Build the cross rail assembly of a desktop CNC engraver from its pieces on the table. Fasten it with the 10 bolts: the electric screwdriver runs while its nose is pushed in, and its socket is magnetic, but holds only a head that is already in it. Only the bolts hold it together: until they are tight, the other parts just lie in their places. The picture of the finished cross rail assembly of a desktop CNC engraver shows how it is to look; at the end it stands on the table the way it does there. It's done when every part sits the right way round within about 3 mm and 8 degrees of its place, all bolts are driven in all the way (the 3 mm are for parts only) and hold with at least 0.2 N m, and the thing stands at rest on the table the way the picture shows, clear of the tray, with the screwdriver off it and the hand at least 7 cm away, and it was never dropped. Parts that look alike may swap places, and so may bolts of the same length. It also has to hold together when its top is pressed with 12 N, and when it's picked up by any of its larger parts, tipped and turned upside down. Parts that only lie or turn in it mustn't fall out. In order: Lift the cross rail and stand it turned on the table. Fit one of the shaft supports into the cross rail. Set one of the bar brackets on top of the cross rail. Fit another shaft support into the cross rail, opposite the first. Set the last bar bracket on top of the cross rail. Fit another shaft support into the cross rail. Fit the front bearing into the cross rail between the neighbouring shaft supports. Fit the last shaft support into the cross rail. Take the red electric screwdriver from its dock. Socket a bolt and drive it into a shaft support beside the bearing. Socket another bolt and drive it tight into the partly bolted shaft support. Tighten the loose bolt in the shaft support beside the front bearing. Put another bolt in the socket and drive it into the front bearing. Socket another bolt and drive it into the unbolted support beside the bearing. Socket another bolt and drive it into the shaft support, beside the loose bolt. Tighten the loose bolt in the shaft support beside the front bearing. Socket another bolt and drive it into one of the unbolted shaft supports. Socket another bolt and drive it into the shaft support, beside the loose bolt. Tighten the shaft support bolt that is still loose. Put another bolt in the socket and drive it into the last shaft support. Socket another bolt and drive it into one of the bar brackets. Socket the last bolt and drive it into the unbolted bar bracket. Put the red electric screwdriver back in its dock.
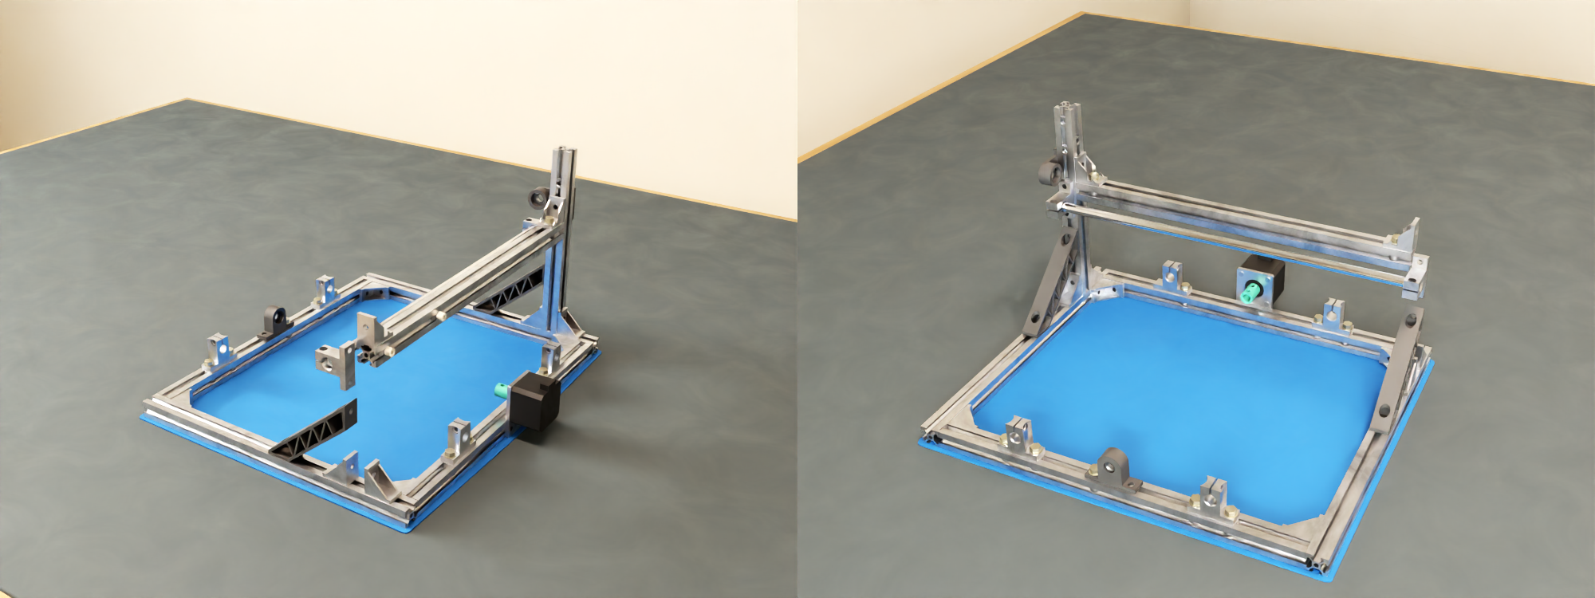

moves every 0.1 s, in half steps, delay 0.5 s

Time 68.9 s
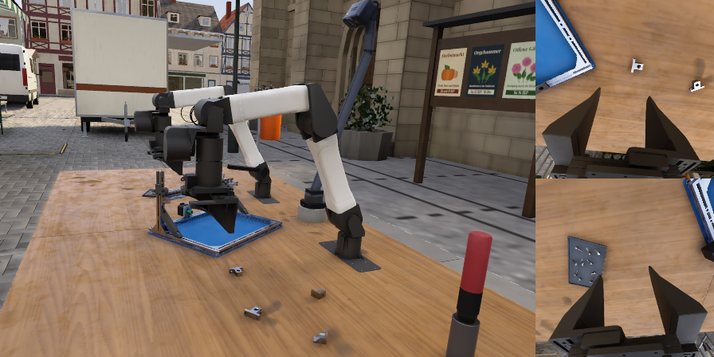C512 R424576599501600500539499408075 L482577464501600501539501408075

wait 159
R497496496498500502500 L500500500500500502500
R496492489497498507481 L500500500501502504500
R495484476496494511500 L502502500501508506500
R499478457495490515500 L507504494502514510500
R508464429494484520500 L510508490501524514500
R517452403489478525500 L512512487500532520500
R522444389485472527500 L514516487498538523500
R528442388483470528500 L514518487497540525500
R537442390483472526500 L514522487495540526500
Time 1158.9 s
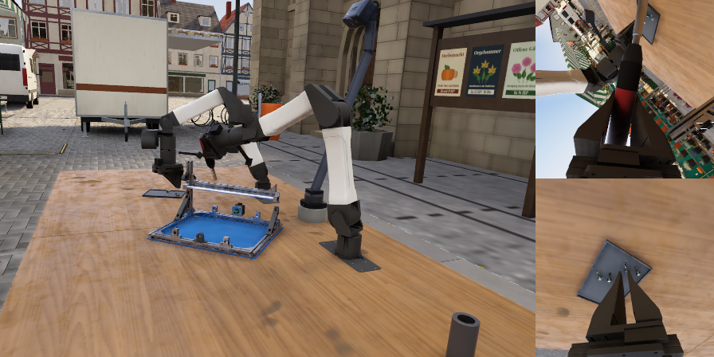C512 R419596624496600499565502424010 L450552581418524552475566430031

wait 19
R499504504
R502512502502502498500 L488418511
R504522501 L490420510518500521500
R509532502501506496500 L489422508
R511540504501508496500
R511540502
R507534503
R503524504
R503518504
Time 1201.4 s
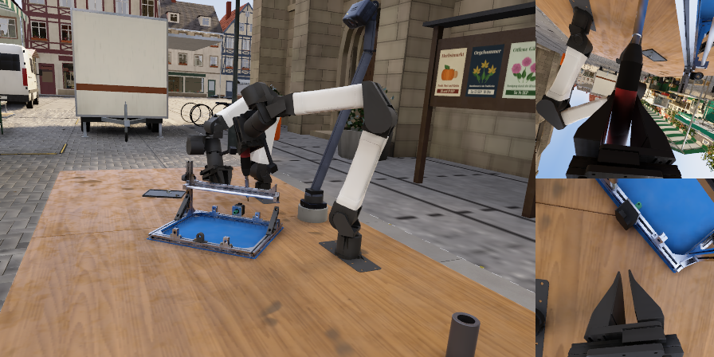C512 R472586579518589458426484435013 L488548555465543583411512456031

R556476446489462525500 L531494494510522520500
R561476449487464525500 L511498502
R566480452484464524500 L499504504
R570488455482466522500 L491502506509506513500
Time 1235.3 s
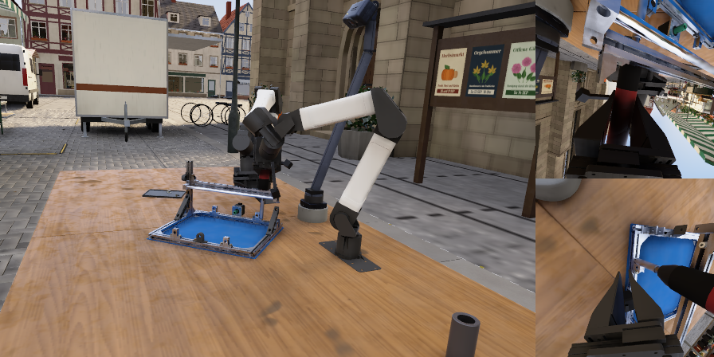C512 R504586556510586450490451413013 L502563549490545589401502487031

hold
hold
L532578467
L532580467475490468500
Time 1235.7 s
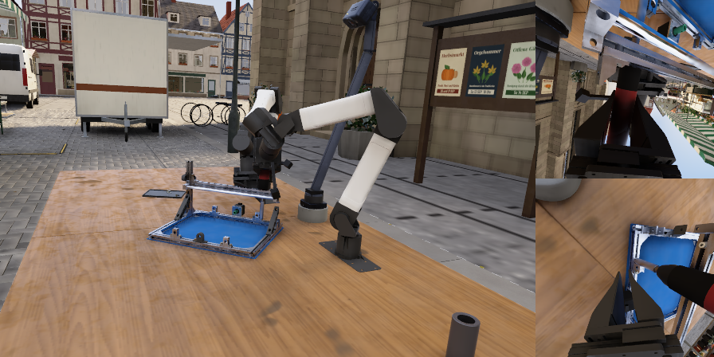C512 R504586556510586450490451413013 L502563549489545589401502487031

L534582467
hold
hold
hold
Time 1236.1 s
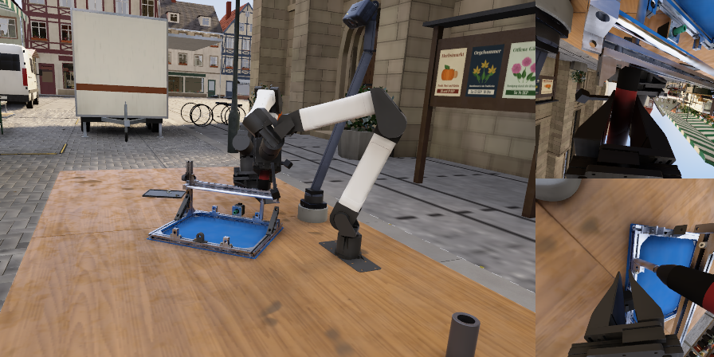C512 R504586556510586450490451413013 L502564549489545589401502487031

L532574469476492470500
L524556479483494479500
L516534487491496487500
L509512494497500495500
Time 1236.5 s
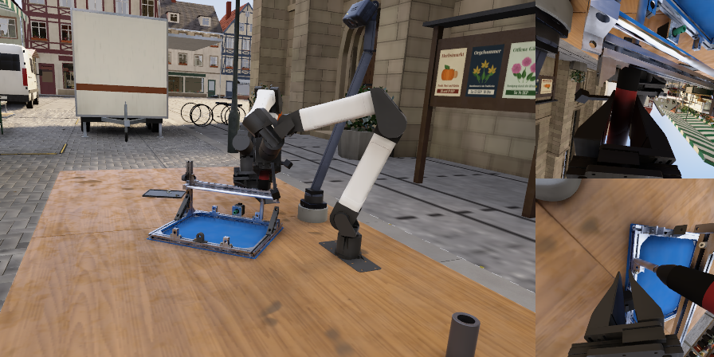C512 R504586556510586450490451413013 L502564549489545589401502487031

L506498501502502500500
L504496501502502502500
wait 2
L502502502
hold
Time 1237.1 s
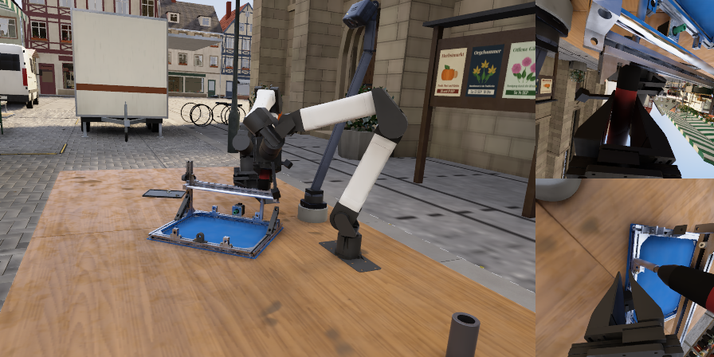C512 R504586556510586450490451413013 L502562549489543590401502487031

hold
hold
hold
L501498504
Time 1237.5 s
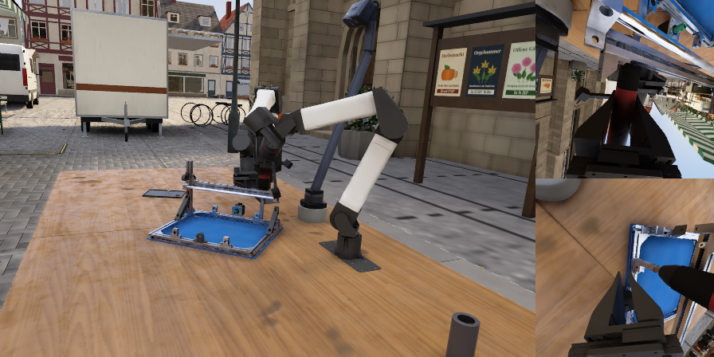C512 R504586556510586450490451413013 L502562549489543590401502487031

L499490506503504505500
L497480507506504509500
L498470509508506511500
L498462509509506513500
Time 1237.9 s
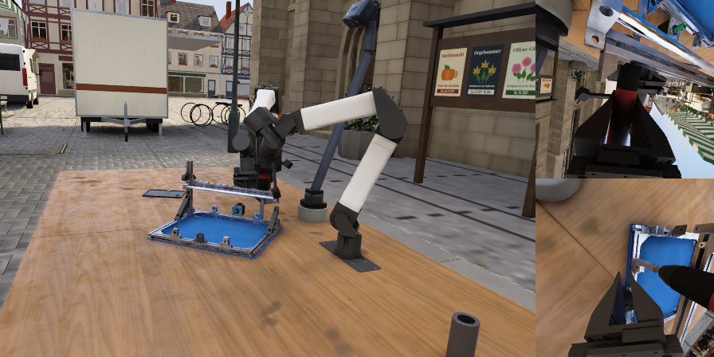C512 R504586556510586450490451413013 L502562549489543590401502487031

L498456509
L496452509
L496444511
L496436511
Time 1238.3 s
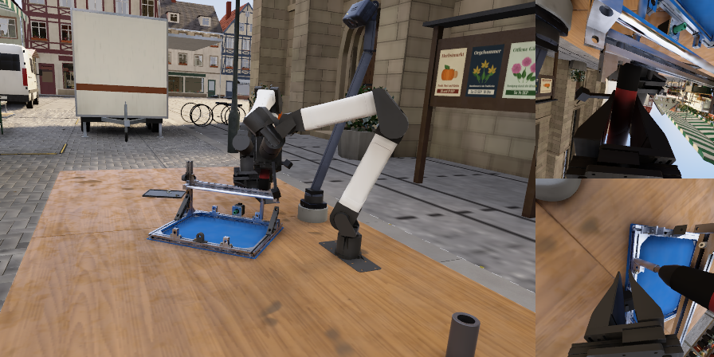C512 R504586556510586450490451413013 L502562549489543590401501487031

L496430509
L498432509
L499434506
L497436507
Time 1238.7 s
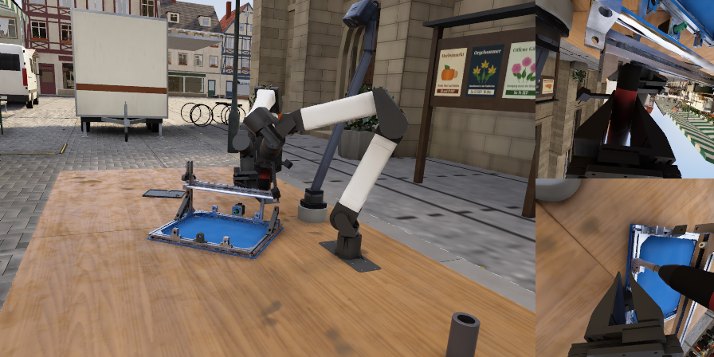C512 R504586556510586450490451413013 L502561549490543590401501489031

L496442509
L496448509
L494454509
hold
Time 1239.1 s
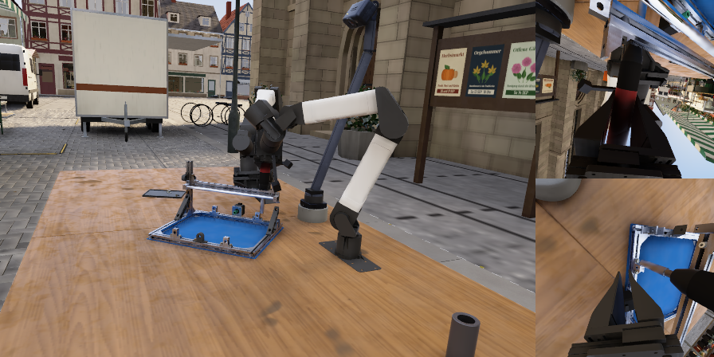C512 R504586556510586450490451413013 L503556549490543590401502488031

hold
hold
hold
hold
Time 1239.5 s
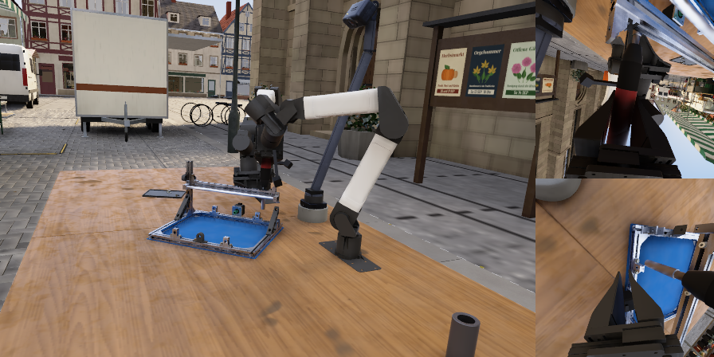C512 R504586556510586450490451413013 L503553549490543590401502488031

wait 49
R500498500 L496464509
R498494498498498500500 L496468509
R498490500496494501500 L496472509
R499484504496488501500
R496482509495482503500
R490480510493474507500 L495474507508504511500
R483480507490468512500
R476480501487464517500
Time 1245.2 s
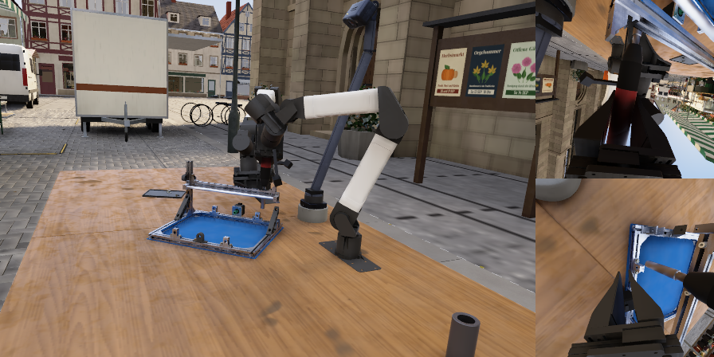C512 R504586556510586450491451413013 L503553549490543590401502488031

R471482498486462519500
R469486496486464521500
R466488495486464521500
R466490495488464523500
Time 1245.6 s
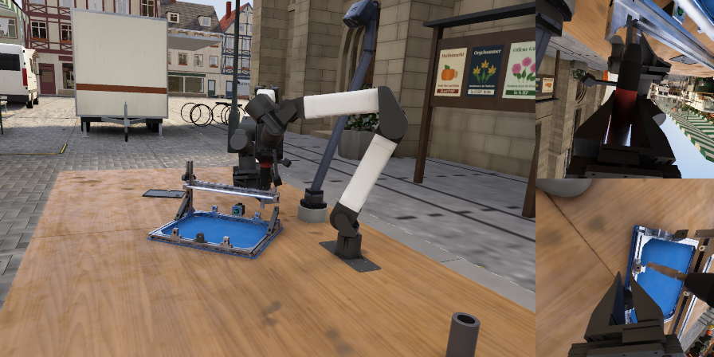C512 R503585558514586450502450414013 L502553549490543590401501488031

R464490495486466523500
R462490495486466523500
R462490495488470521500
R465490491487474519500
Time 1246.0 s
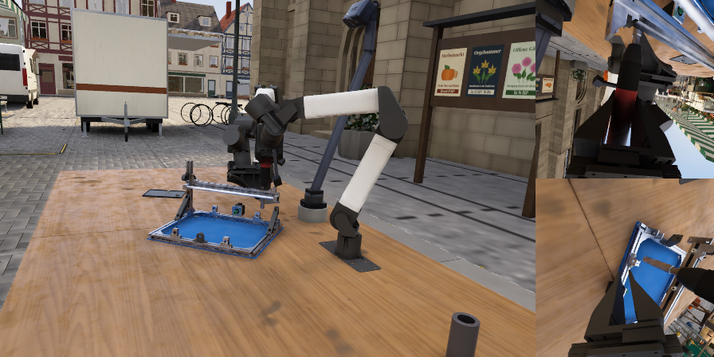C512 R498582558515583446527444421013 L503553549490543590401501488031

R473490489491482514500
R484492491493488507500
R490494492495494505500 L496472511
L494468511509504513500
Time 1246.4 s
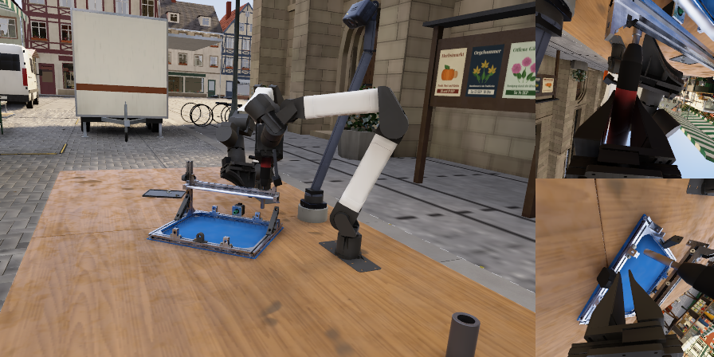C512 R492581558514581443549444433013 L503553549490543590401501488031

L493462514507500513500
L489454517502496512500
L488440523498488513500
L483424526497478513500
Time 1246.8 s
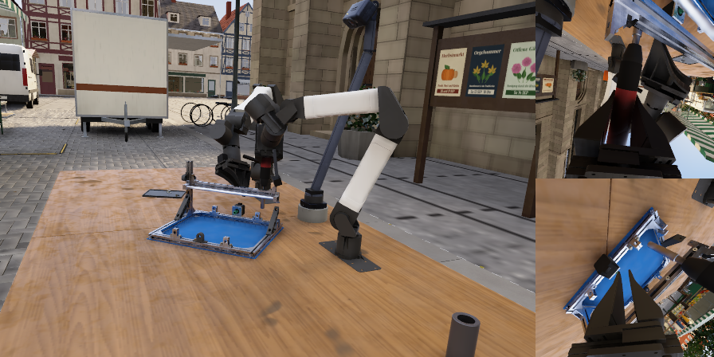C512 R488581557514579441560446441013 L503553549490543590401501488031

L479412527498470513500
L477404525503464514500
L474402522507460517500
L471402518510458518500
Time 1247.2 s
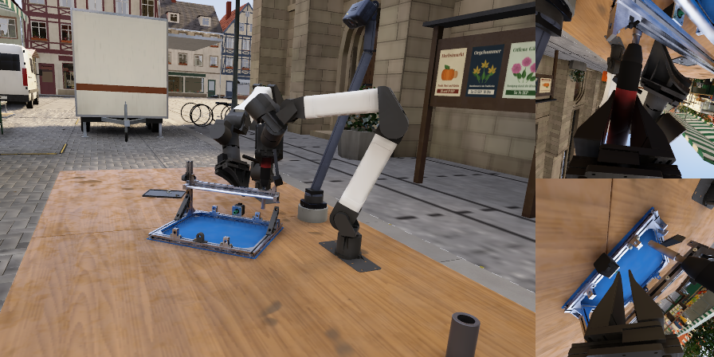C512 R488581557514579441560446442013 L503553550488545588401503485031

L469412517512458520500
L468430513514458518500
L469450510514456518500
L467462511516456519500
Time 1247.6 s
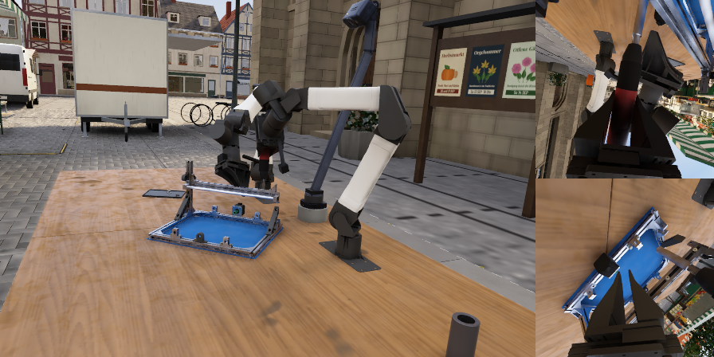C512 R488581557514579441560446442013 L500547552475551582405502469031

L469472510517456521500
L471482510518456519500
L475482507520456518500
L477478507522458520500
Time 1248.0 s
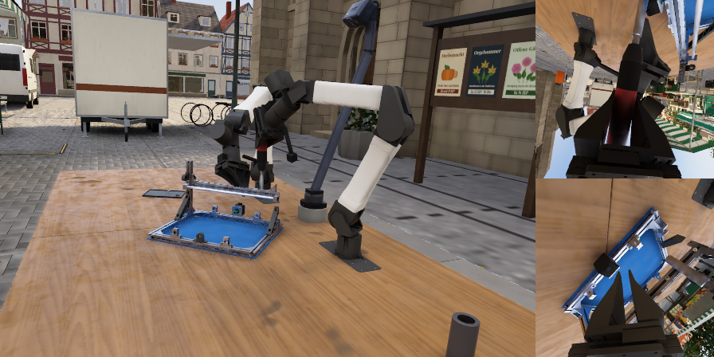C512 R488581557514579441560446442013 L497542553452553570418501443031

L478472504525458522500
L480466502529458523500
L482466500529458525500
L483468497529460525500
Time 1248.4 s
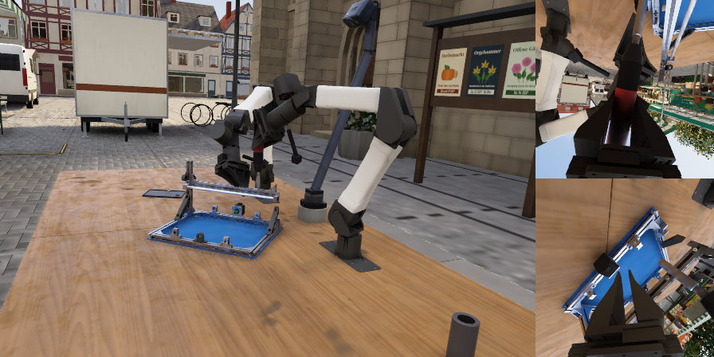C512 R488581557514579441560446442013 L494545553434551555436499424031

L485472497529464523500
L489478498527472521500
L494484501524480520500
L496488503
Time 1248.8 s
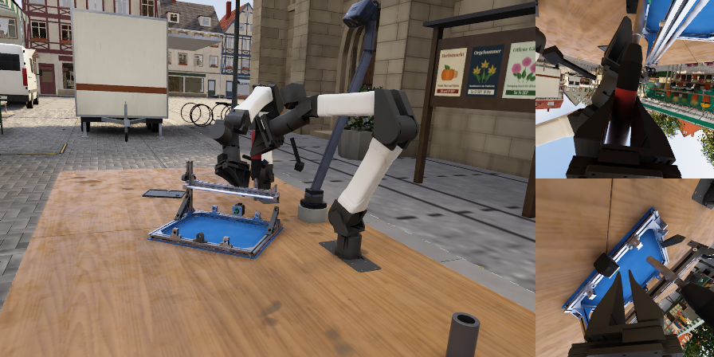C512 R488581557514579441560446442013 L492549551420545540456501410031

L497488505
L495482507
L494476509
hold
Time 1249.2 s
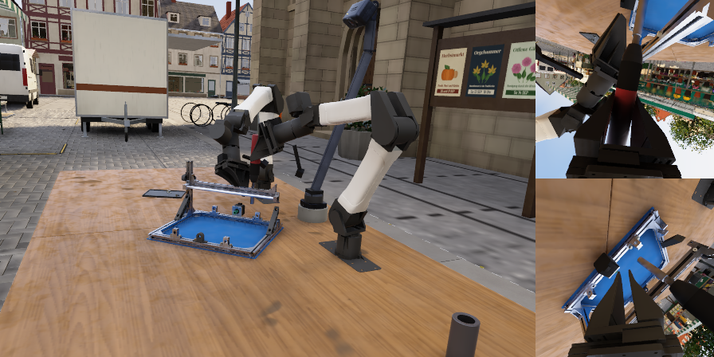C512 R488581557514579441560446442013 L492552549412538527473505404031

L490460510
hold
hold
hold
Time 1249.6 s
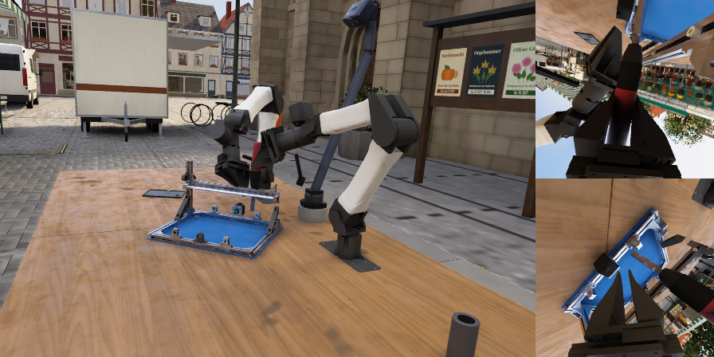C512 R488581557514579441560446442013 L493558548411537525475506403031

hold
hold
hold
hold
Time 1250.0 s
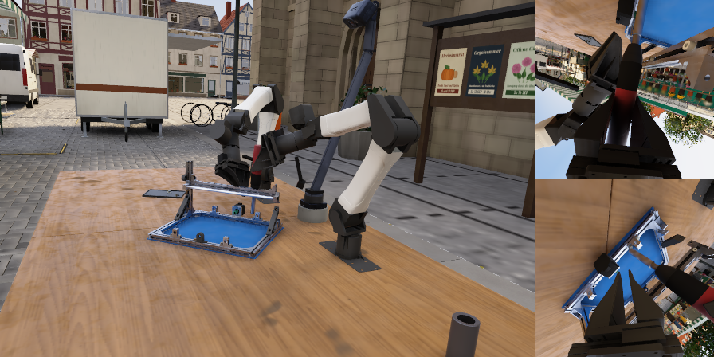C512 R488581557514579441560446442013 L493559548411537525475506403031

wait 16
R497498496498500500500 L493458506517496513500
L496462503515496511500
R500500498500500500500 L500468500512496510500
L502474500510498508500
L502480500508498509500
L500480502508500509500
L502480508
L502480510507502507500
L499484506505500505500
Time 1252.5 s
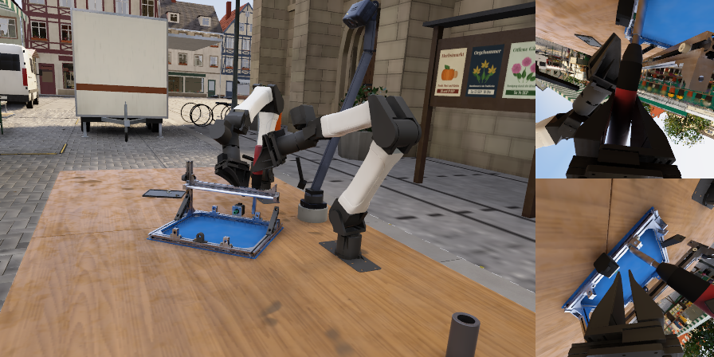C512 R489581557514579441560446442013 L494560548411538525475505403031

L496492501501500504500
L498498500
L499502504500502502500
L502508502498502500500
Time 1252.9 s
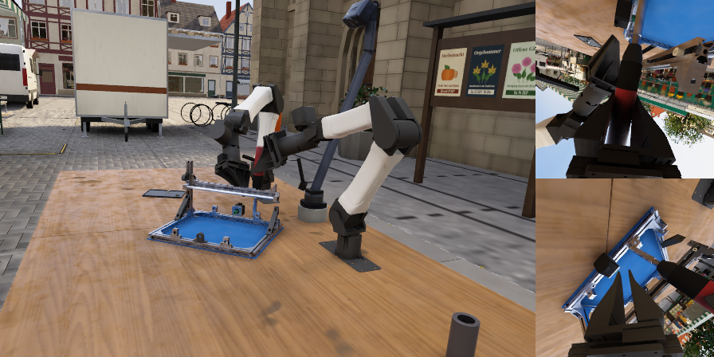C512 R488581557514579441560446442013 L494560547410537525475505403031

L505514497493502497500
L509520494491502496500
L509524494
L507520496
L504514497495500497500
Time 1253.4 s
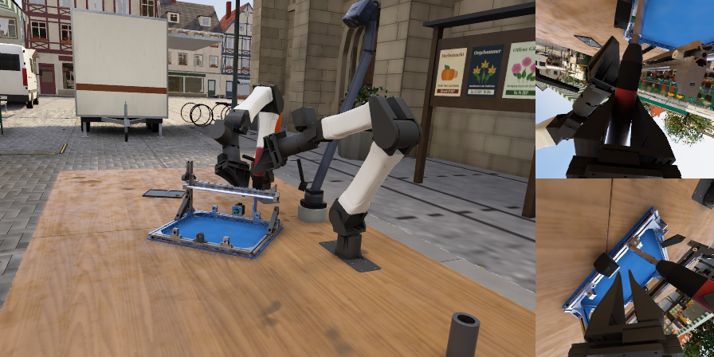C512 R488581557514579441560446442013 L494560547411537525475505403031

L504510499496500499500
hold
hold
hold
hold
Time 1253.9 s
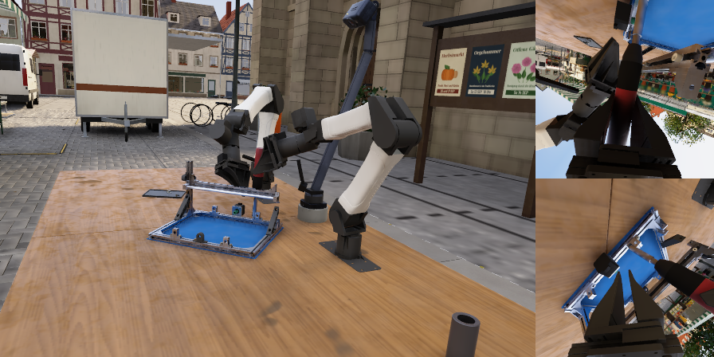C512 R488581557514579441560446442013 L494561547410537525475504403031

hold
hold
hold
hold
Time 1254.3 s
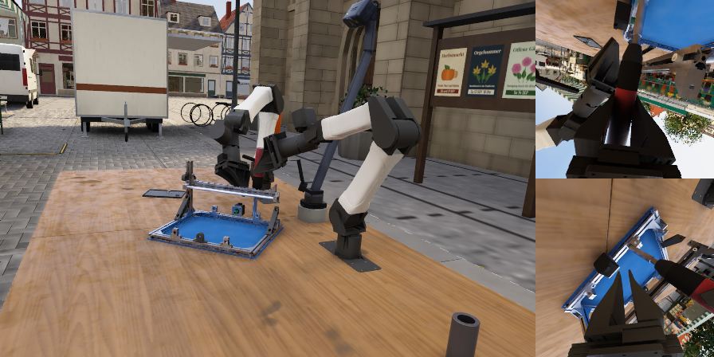C512 R488581557514579441560446442013 L494561548410537525475504403031

hold
hold
hold
hold
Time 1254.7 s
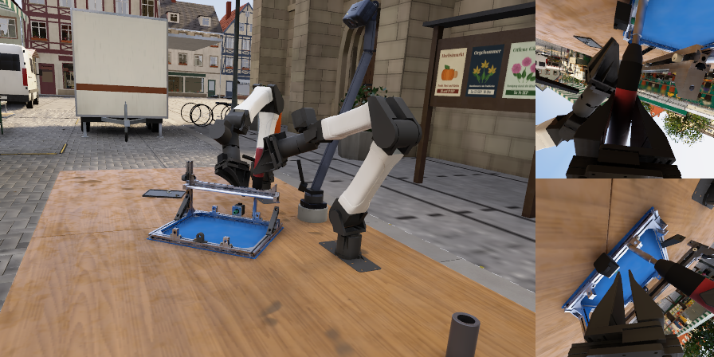C512 R488581557514579441560446442013 L494561548410537524475504403031

hold
hold
hold
hold
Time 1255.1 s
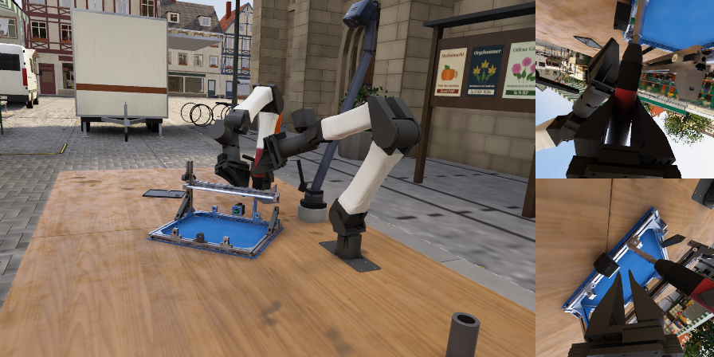C512 R488581557514579441560446442013 L494561548410537524475504403031

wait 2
L504510497
L503516495493500493500
L504526491489500488500
L513546481482502479500
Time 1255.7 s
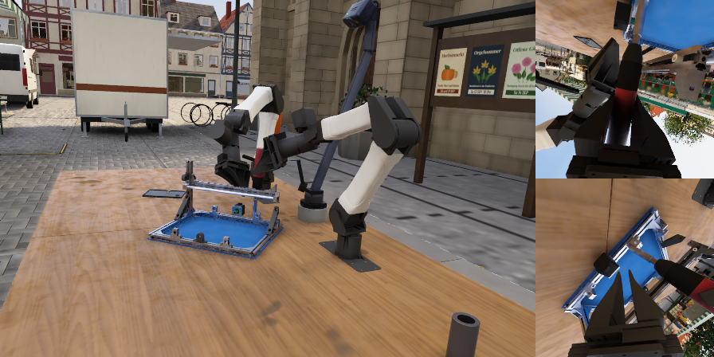C512 R488581557514579441560446442013 L494561548410537524475504403031

L523572473472504471500
L535596462462506465500
L545612452455508458500
L547614452454508456500
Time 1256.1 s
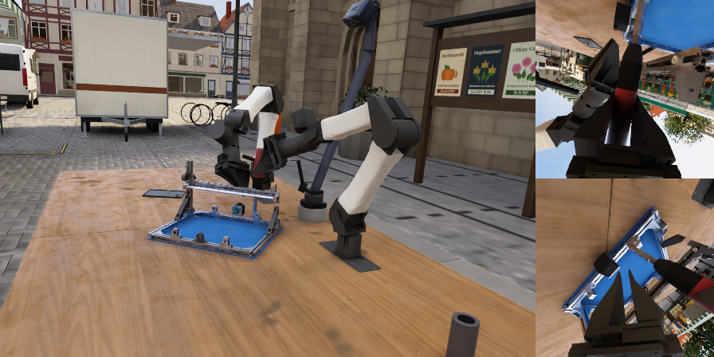C512 R488581557514579441560446442013 L494562548410538524476504403031

hold
L550612453457506458500
L550610453457506458500
L549608451
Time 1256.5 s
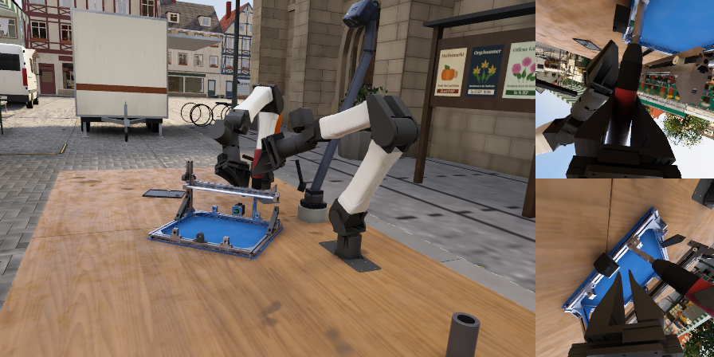C512 R488581557514579441560446442013 L493563547412540523476503403031

L549606451459508457500
L551610451459508459500
L555612450
L555612450458510462500
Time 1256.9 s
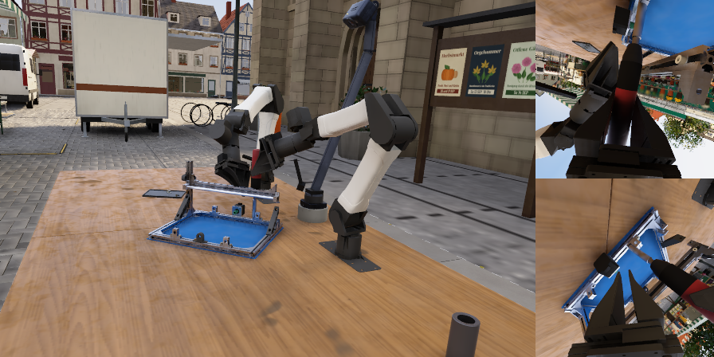C512 R488581557514579441560446442013 L493563548413543523476503403031

L555614448
hold
L557614450458508462500
hold
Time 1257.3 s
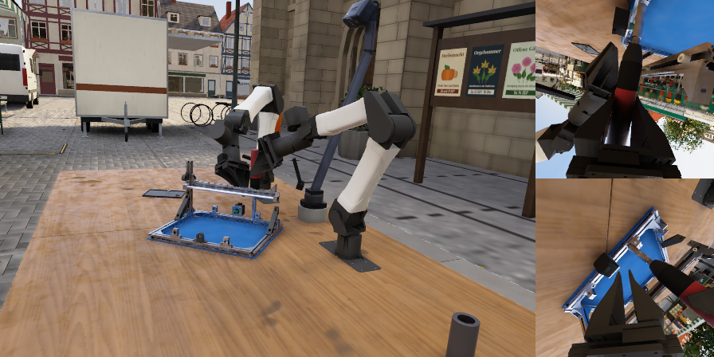C512 R488581557514579441560446442013 L492563548413545522476503403031

L555614448
hold
L555614448
L557616448
